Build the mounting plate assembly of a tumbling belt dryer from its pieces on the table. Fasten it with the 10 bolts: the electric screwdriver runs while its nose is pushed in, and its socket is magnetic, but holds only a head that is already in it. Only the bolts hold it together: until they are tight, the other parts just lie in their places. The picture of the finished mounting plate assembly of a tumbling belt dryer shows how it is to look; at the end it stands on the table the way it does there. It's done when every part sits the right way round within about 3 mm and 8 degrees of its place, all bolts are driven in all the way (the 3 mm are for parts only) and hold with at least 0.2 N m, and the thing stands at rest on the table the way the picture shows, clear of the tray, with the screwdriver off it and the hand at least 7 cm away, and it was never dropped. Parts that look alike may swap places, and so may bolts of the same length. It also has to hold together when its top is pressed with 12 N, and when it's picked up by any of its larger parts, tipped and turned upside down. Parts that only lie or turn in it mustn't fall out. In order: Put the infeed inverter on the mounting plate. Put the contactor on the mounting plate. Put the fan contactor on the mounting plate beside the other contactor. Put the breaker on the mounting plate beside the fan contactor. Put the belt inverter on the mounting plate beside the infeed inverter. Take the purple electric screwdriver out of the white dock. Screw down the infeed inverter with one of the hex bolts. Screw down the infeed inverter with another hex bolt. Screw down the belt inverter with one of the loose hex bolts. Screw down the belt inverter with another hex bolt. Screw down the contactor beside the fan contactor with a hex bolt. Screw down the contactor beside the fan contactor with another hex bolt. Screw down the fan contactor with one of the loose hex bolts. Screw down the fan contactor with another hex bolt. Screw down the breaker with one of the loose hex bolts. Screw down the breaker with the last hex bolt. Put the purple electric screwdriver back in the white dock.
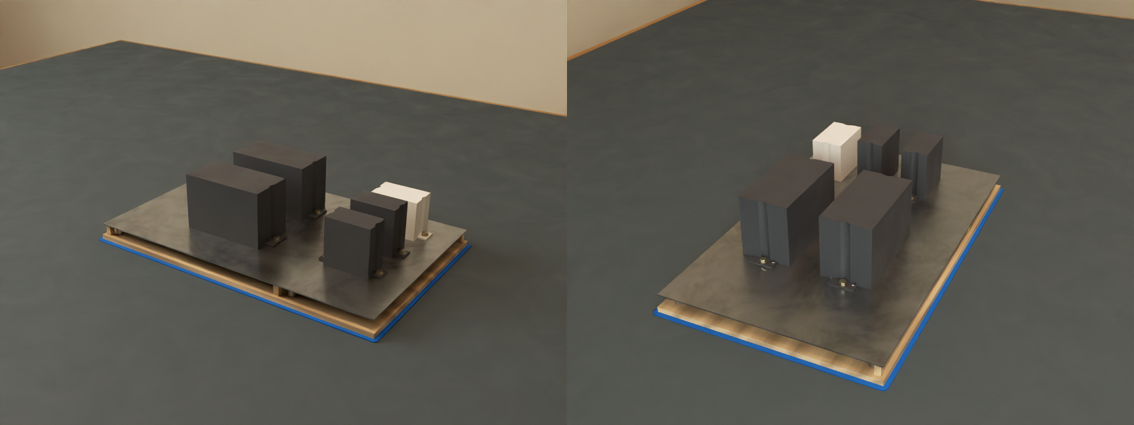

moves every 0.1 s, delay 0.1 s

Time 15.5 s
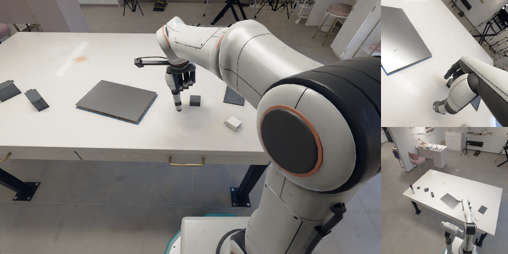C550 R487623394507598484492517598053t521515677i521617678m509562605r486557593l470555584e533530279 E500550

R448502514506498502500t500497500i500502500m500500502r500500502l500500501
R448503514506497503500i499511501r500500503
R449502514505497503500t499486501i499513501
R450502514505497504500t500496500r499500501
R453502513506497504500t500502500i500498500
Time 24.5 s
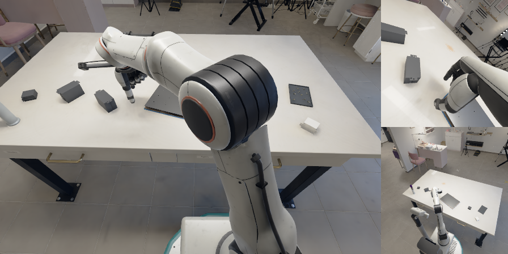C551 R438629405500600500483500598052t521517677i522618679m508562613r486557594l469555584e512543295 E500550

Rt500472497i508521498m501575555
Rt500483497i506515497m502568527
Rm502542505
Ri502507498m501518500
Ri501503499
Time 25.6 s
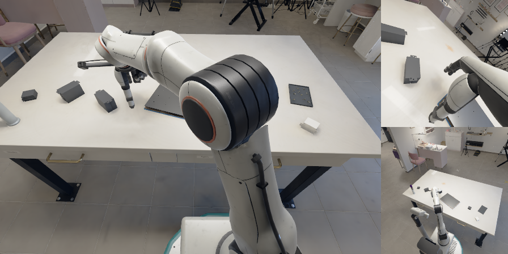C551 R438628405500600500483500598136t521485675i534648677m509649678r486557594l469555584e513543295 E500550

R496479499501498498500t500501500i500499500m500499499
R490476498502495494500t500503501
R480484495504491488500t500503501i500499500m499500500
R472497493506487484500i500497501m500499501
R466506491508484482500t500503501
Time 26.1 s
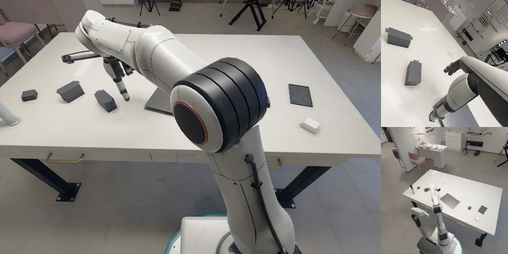C551 R431619404516599507470498595136t521488676i533646678m509648678r486557594l469555584e507546295 E500550

R464507490509484481500t500509502i500495501m500495500r500501499l501500499
R462505489510485481500t500519503i500491502m500490500r500501496l501501496
R461504488511485482500t501533504i499485503m500484501r500500496
R461502486511485482500t501530501i499485502m500485500r500500496l501501496
R460500484512485482500t501530498i499484501m500485500r500500496l501501497
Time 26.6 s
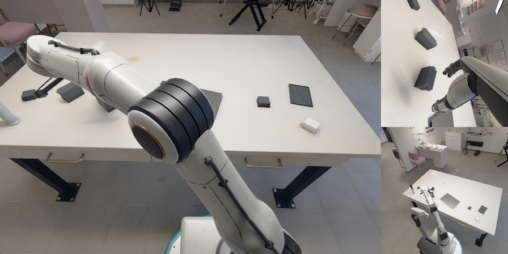C551 R414621401541586529446498584098t522514680i533632681m509634679r486557590l470556581e494553295 E500550

R460499482512486484500t500512497i500492499m500493499r500501496l501501497
R463497482511488486500t500507497i500492498m500492499l500500498
R472500485509491489500t500497499i500498498m500497499
R484506490506494494500t499483500i501506499m500504500r500500503l501499502
R493508495503497497500t499469500i501515499m500512500r500499506l500499502
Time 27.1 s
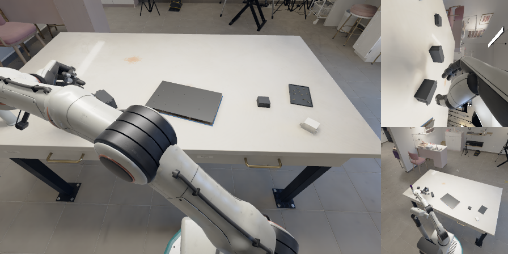C551 R396620394553566554429500570066t522532677i532618679m509621677r486558586l469557578e480562292 E500550

R498506498t499469499i501515499m500513500r500500506l500499502
R500504500m500508500r500501504l500500502
Rr500500503l501500502
Rl501500502
Rl500500503
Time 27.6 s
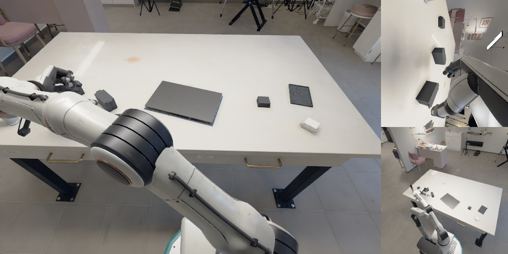C551 R394623393553564556428500569115t521498677i534635678m509635678r486557594l470556582e479564291 E500550

hold
Rl500500502
hold
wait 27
R503499501
R507500505
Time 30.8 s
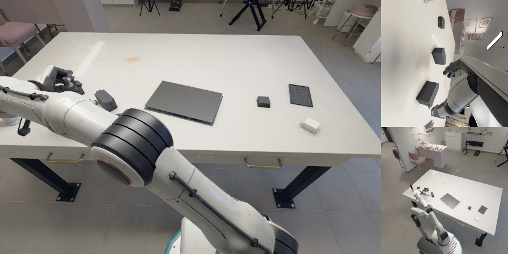C551 R394623393553564556428500569115t521498676i534635678m509635678r486557594l469556584e479564291 E500550

R511502510
R515505514
R514508513
R511511509
R505511503
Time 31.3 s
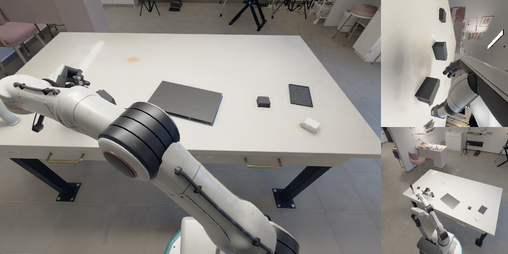C551 R400626399553564555428500569115t521498676i534635678m509635678r486557594l469556584e481562293 E500550

R503507501
R502502501
R501500500
hold
hold
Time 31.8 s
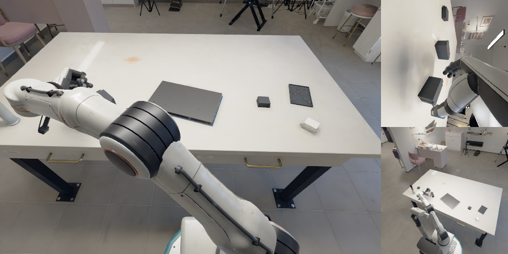C551 R401629400553564556428500569115t521498676i534635678m509635678r486557594l469556584e482562294 E500550

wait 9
R502499500
R502502500
R503506501t500502500m500499500
R504511502t500507501i500498500m500497500r500501499l501500499
R505514503t501513501i500494501m500494500r500500496l501500496
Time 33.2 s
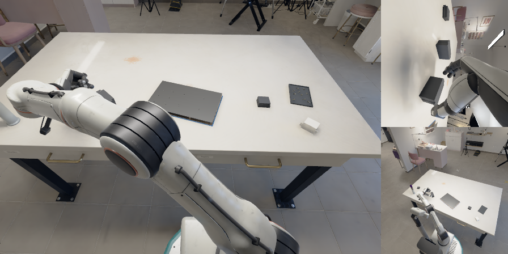C551 R402632401553564556428500569112t521500677i534634678m509634678r486557594l470556584e482563294 E500550

R505515503t501521501i500490501m500490500r500500496
R505515503500501501500t500497499i500499499m500501500r500500501l500499502
R504512503t499490499i500503499m500503500l500500503
R503509502t499485498m500505500
R502505501t500495500l500500501
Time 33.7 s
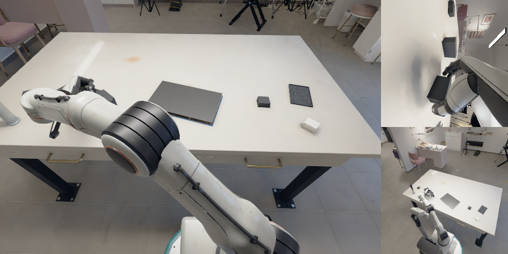C551 R404639403553565555428499570107t521502677i534631678m509631678r486557593l470556584e481564296 E500550

R502502500
hold
Rt500501500
Rt500501500
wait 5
Rt500502500i500497500m500497500
Rt500504500i500495500m500495500
Rt500504500i500495500m500495500
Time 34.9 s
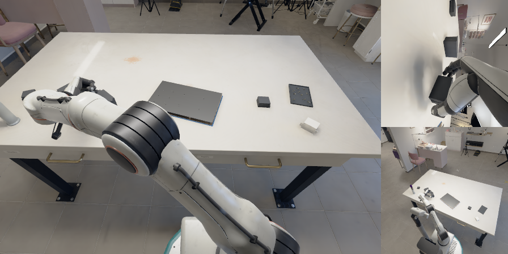C551 R404641403553565555428499570109t521501677i534631678m509632678r486557594l469555584e481564296 E500550

Rt500504500i500495500m500495500
Rt500504500i500495500m500495500
Rt500504500i500495500m500495500
Rt500504500i500495500m500495500
Rt500504500i500495500m500495500
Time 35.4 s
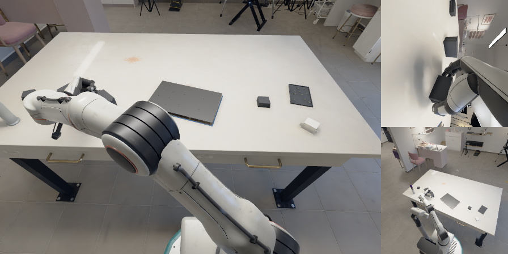C551 R404641403553565555428499570094t521507677i533623678m509623678r486557594l469555584e481564296 E500550

Rt500504500i500495500m500495500
Rt500504500i500495500m500495500
Rt500504500i500495500m500495500
Rt500504500i500501500m500501500
Rt500507500i500497500m500497499
Rt501523498i499489499m500489498r500501497l501501497
Rt502537495i499480498m500481496r500500496l501501496
Rt503541493i498479498m499479496r500500496
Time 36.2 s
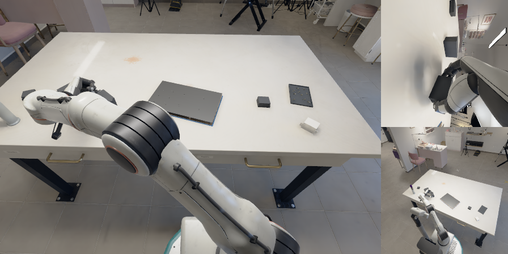C551 R404641403553565555428499570081t521514677i534617678m509617678r486557593l470556584e481564296 E500550

Rt503543492i498477497m499478495r500500496l501501496
Rm499478495r500500496
Rr499500496l501501497
Rr499501496l500501497
Rr500501496l500501497
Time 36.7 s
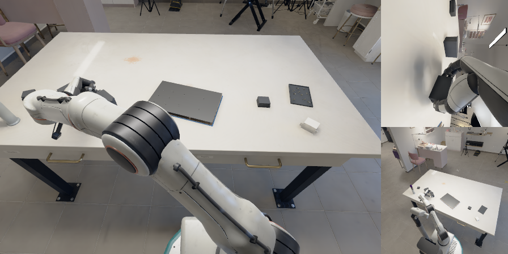C551 R404641403553565555428500570079t521515677i533615678m509616678r486557586l470557578e481564296 E500550

Rr500501496l500501497
Rr500501496l500501497
hold
Rr499502498l500501498
hold
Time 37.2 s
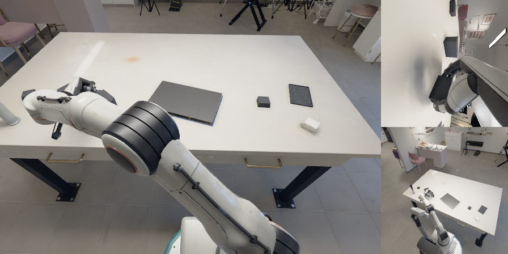C551 R404641403553565555428500570079t521515677i533616678m509616678r486559580l469559573e481564296 E500550

Rr499502499
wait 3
R501496500
R501493500
R501486500
R500479499499500501500
R502475500494500505500
